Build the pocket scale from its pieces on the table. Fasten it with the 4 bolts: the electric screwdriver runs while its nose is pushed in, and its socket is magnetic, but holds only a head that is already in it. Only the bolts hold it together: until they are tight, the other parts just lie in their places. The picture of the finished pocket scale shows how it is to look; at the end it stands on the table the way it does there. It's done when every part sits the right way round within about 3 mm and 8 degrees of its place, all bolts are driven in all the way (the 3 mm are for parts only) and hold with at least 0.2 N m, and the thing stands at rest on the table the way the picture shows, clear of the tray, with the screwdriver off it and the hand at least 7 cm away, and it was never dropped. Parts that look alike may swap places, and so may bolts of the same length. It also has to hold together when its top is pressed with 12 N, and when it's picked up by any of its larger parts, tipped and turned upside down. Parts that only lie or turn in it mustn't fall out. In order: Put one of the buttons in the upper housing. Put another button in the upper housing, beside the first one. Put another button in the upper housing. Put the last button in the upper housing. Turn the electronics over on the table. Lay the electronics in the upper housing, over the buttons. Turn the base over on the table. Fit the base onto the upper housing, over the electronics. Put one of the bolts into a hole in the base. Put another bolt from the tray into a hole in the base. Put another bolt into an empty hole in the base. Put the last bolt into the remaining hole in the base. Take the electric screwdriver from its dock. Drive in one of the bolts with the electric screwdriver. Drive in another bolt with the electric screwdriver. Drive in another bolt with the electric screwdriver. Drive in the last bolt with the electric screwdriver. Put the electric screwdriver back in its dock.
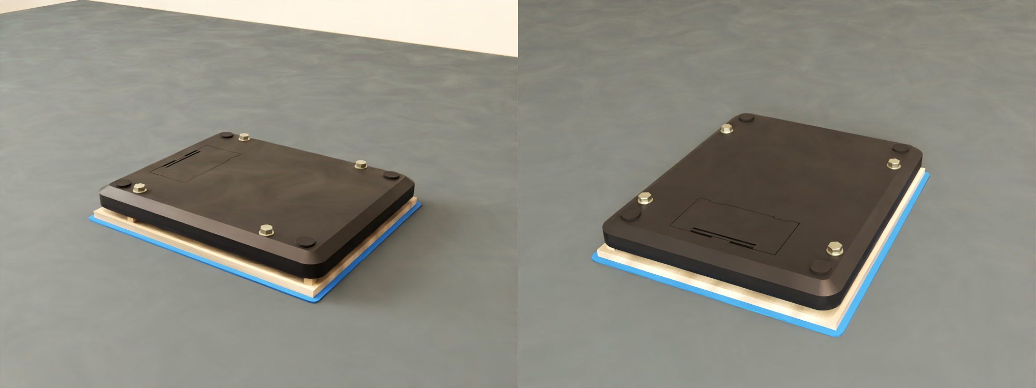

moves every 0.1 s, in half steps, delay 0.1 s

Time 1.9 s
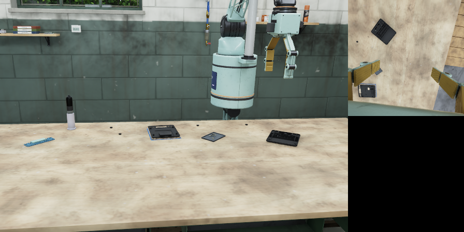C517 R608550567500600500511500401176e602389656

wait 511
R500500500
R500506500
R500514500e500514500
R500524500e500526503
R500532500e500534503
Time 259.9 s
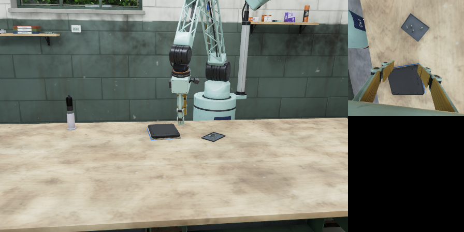C517 R514617635505596527488527405090e538441677

R526496490510468489500
R527498492510468489500
R526500490510466489500
R524500491510468489500
R524502491510468489500
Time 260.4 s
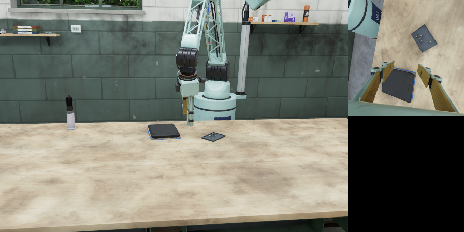C517 R521616633504593537522535409090e542444669

R525504493511468486500
R525504493511468486500
R524502491511468486500
R526502490511468486500
R527506492513470485500
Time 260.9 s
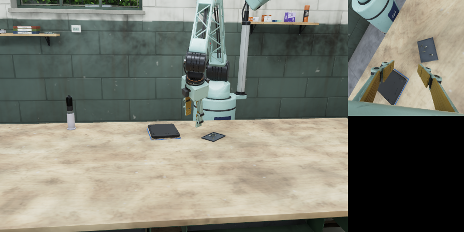C517 R528616630502588547553539425090e547449661

R527504492513470485500
R526506490513470485500
R524508491513470485500
R524510491515470484500
R527512492515470484500
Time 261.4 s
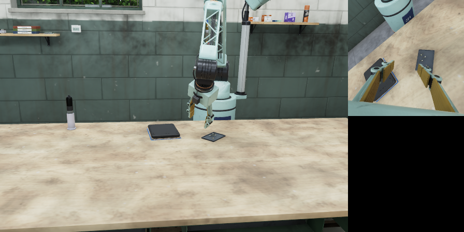C517 R535618628498582557578537449090e552456652

R527510492515470484500
R525510493516472483500
R524510489516472483500
R524512491516472483500
R526512490516474483500
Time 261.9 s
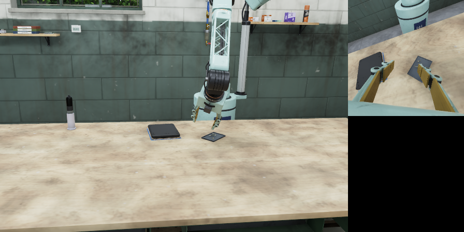C517 R542621625492574567594528479090e559466641

R526516490516474482500
R524516491517474481500
R525516493518474483500
R526518490518476483500
R523516492516480483500
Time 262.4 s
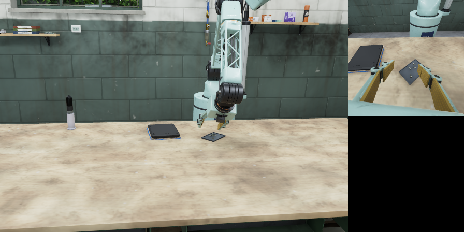C517 R549625622486564575599512508090e566477631

R517514494514484487500
R512508497509488491500
R508504498505494496500
hold
R500500500500500500500
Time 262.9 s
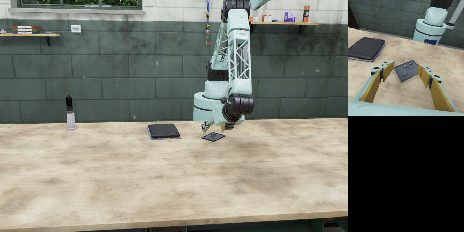C517 R554627621481558580597500523090e572485625

hold
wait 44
R500502500500500500460
R498504501500500500460
R498508501500500500460
R498512501500502500460
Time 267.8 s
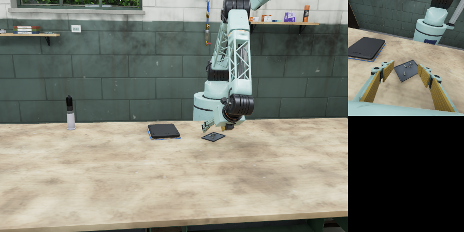C517 R553628621481558580597500523086e571485625

R500516500500502500460
R501518502500502500460
R501518502500502500473
R500518500
R500516500
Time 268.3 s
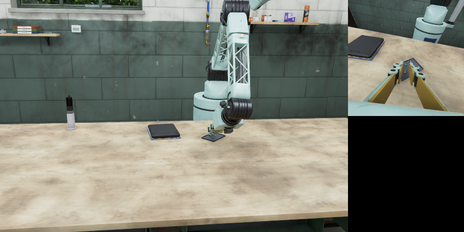C517 R553632621483557580598500521015e571488623

R500512500
R500510500
R500512500
R500512500
R500510500
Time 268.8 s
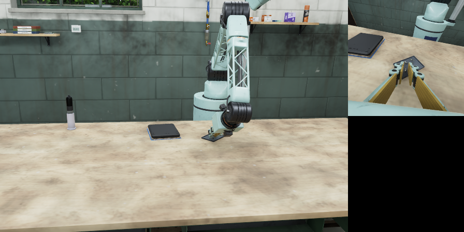C517 R553636621483557580598500521016e570491621

R500508500
R500506500
hold
R500504500499500498492
R500504500499500498492
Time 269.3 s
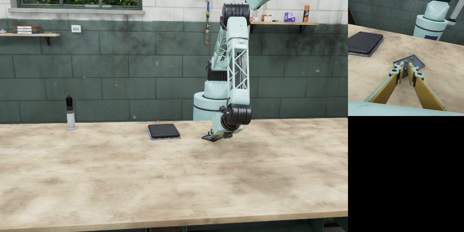C517 R553637621483557580598500521016e570492621

R500504500498502501492
hold
R502502499500500500500
hold
hold
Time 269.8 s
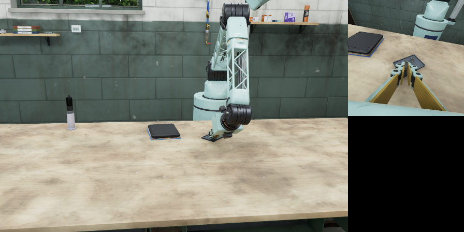C517 R553637621483557580598500521008e570492621

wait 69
R500498500
R500492500
R496482502499500498500
R495474503498500496500
R487468506498500490500
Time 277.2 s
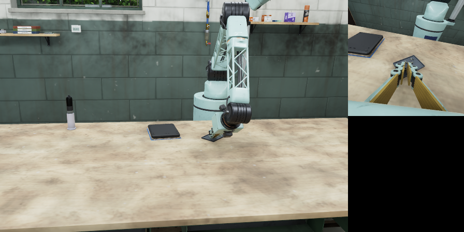C517 R553636621483558580598500521008e570491622

R480468509498500481500
R469474514496500473500
R461482516494500469500
R455486517491500467500
R453490518488498466500
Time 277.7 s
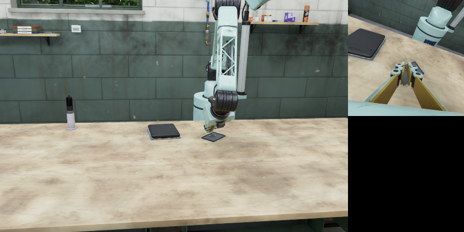C517 R547628624494563578596482522008e560481629

R451490519488498466500
R451490519486498467500
R450490517483496468500
R451490519481496469500
R451492519479496470500
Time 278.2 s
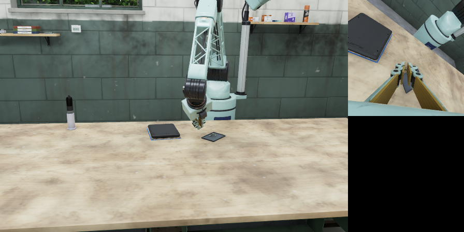C517 R533626629514571569585455529008e541472639

R451492519477494471500
R449492519476494474500
R446490517476494476500
R447490518474492477500
R448490520470490479500
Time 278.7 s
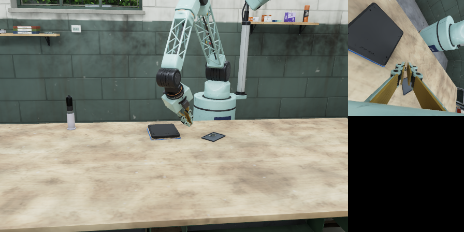C517 R519623634532578554568441544008e524464653

R448492520469490481500
R446494521470490483500
R445496519469490486500
R443496520468488489500
R443496520469488490500
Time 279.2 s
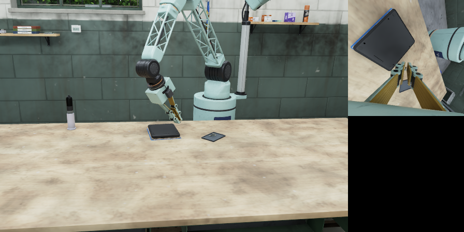C517 R504622640543584534552446566008e510457669

R441498521467488491500
R440502522466486494500
R442504523466484498500
R441504521468484502500
R440504522469484504500
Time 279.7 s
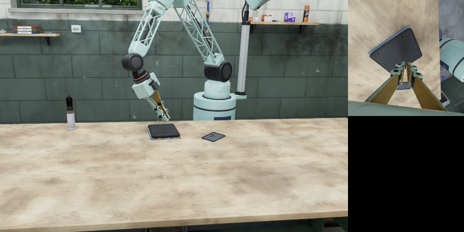C517 R488622646547587513537467587008e499453684

R438506523469484504500
R438506523468482508500
R441510521471482509500
R448518520476484511500
R458524515483488510500
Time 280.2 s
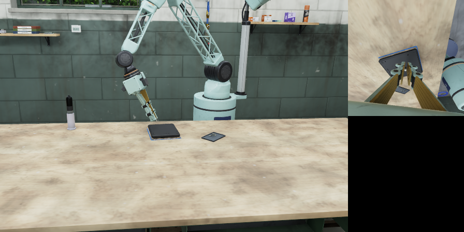C517 R471623652544590494523496597008e490451698

R475522512488492508500
R486520507
R495514504
R500508500
hold
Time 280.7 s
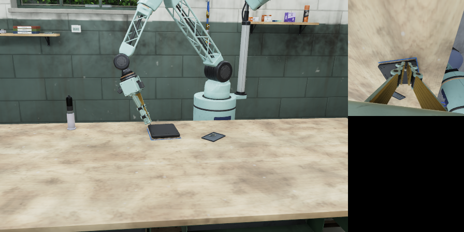C517 R465629655540591487516507598008e485453701

hold
hold
hold
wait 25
R498502501
R496508502
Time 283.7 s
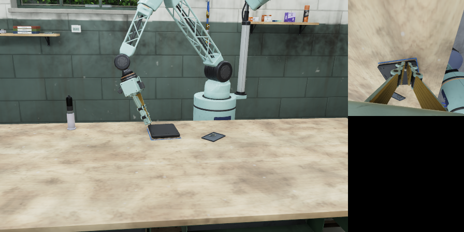C517 R465629655539591488516506598008e485453700

R496510502
R498508501498500501500
R500506500
R502504499
R504504498
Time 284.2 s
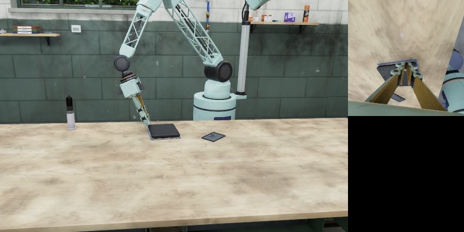C517 R464631655539591487516507598008e484454700

hold
R502504499
hold
R502504499
R500506500
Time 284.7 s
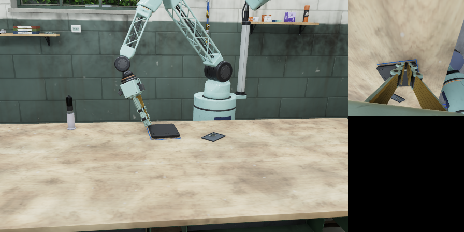C517 R465632655539591487516507598008e484455700

R500508500
hold
R500500500
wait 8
R500500500500500500507
hold
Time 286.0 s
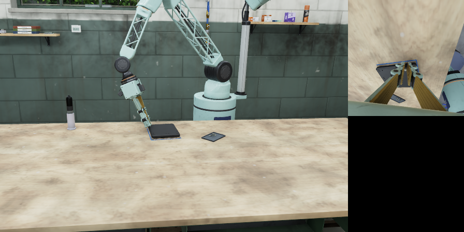C517 R465633655539591487516507598008e483455699

hold
hold
hold
hold
hold
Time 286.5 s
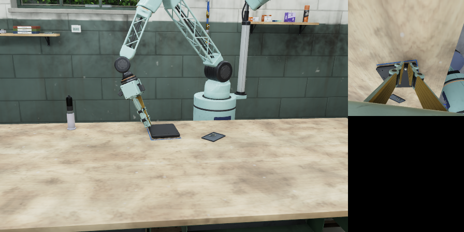C517 R465633655539591487516507598016e483455700

R498494501
R498486501
R496476502
R495470503
R493464503
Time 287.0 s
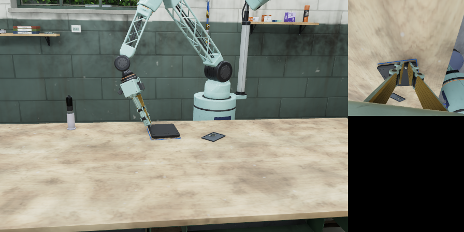C517 R464630655539591487516507598016e485453701

R495466503
R495476503
R496486502
R498494501
hold
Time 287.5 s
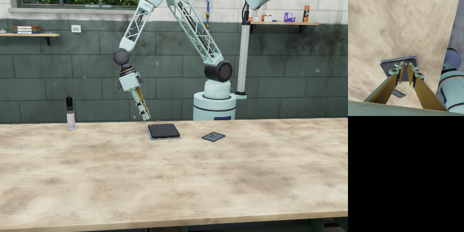C517 R463622656539591487516507598016e488449704

hold
hold
hold
hold
hold
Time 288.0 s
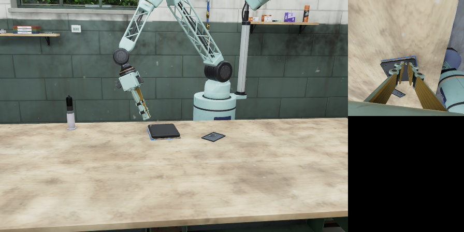C517 R463622656539591487516507598016e488449704

hold
hold
hold
hold
hold
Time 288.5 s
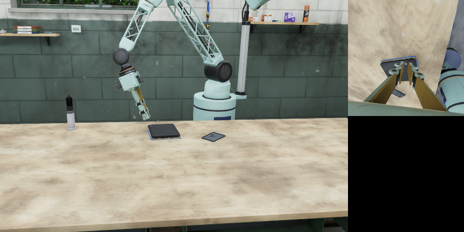C517 R463622656539591487516507598016e488449704

hold
hold
hold
hold
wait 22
R505500497504500498500
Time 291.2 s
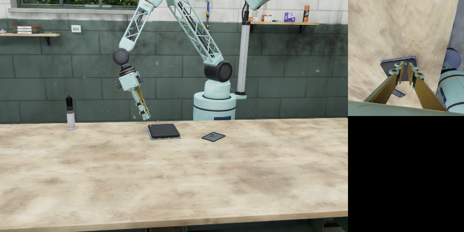C517 R463622656539591487516507598016e488449704

R516498497506500499540
R530496493514500502540
R545492492521502503540
R560492487529502506540
R571490486533502509540
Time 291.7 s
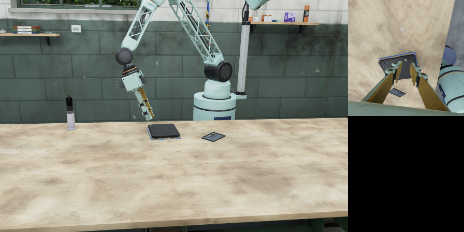C517 R469621654539592496517497598040e493448700

R577490481535502512536
R576492484534500515500
R574494483531498519500
R571496482530498521500
R574496483529498524500
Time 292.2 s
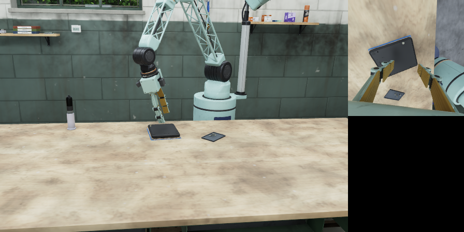C517 R489619650526594523521471593090e513445685

R573500486525498526500
R568500485520496528500
R566500485517494527500
R566502485515494528500
R562506486512494530500
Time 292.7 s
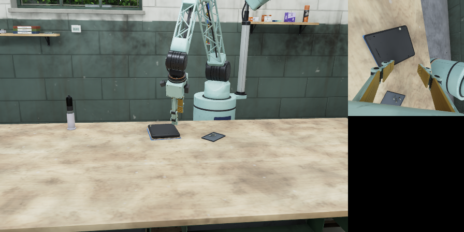C517 R509619646500590544529458586090e536446670

R563506488508492532500
R563506488506490532500
R563508488505490533500
R562510486501488535500
R562510486497488532500
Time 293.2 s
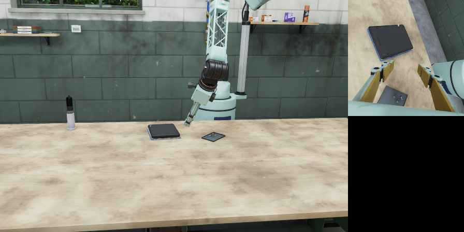C517 R526620642469581549535461585090e561449658

R562510486495486531500
R559510485492484530500
R561512484489484529500
R559512485487484528500
R559514485484482527500
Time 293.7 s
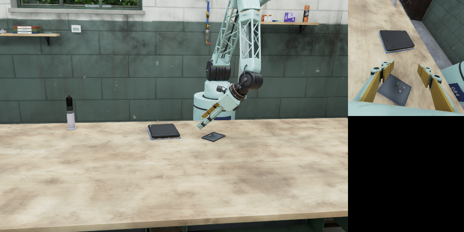C517 R543623638439569538533478592090e589456651

R556514487484482523500
R548512489484484518500
R536510492488488512500
R525508497493492508500
R514506498495494503500
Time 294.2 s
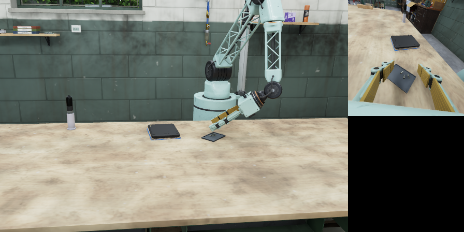C517 R557627635421558518521498598090e614463649

hold
R500498500
hold
R500500500500502500500
hold
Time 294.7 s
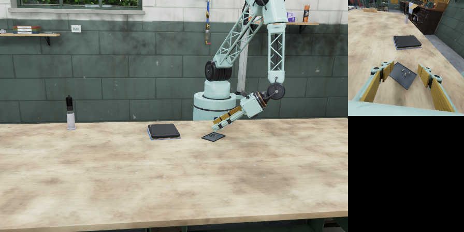C517 R559627634420558515518500598090e617464649

hold
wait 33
R500500500500500500460
R501502502500500500460
R501504502500500500460
R501508502500500500460
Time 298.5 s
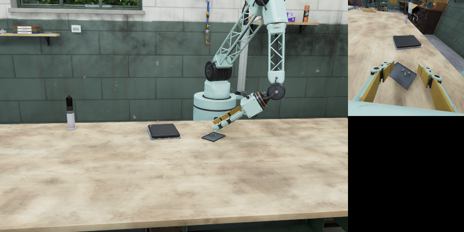C517 R559627634420558515519500598088e617464649

R501514502500500500460
R501518502500500500460
R503518501500500500471
R503518501
R500518500
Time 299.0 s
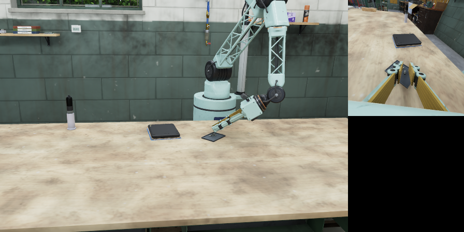C517 R559631635420557515519500598016e618468646

R500514500
R500512500
R502512499
R500512500
R500510500
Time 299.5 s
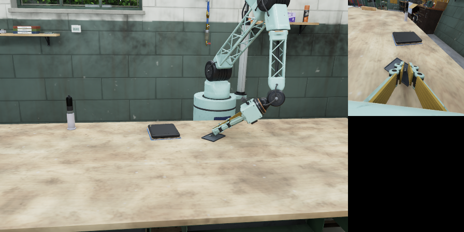C517 R559635635419557515519500598015e619471644

R500510500
R500508500
R500504500
R500502500500500500485
hold
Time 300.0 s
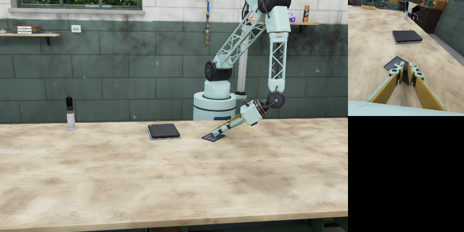C517 R559637635419557515519500598015e620473642

hold
hold
R500502500
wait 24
R500498500
R500494500
R498484501
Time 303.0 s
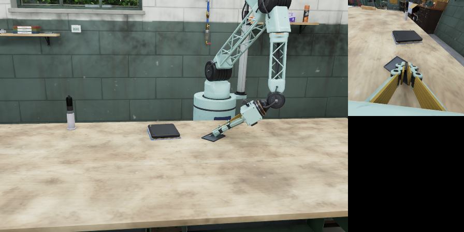C517 R560637635419557515519500598008e620473642

R498474501499504498500
R498472501497508495500
R496476502497514493500
R492482502495522489500
R491490500493528486500
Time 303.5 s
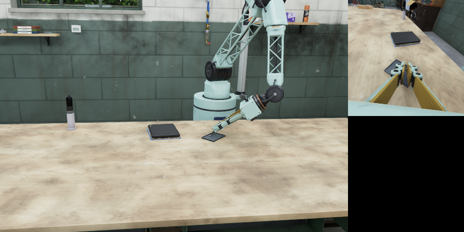C517 R559631635422560518524502597008e615466647

R489494501491530482500
R490496502489532481500
R489498501489532481500
R489498501491530480500
R489496501491530480500
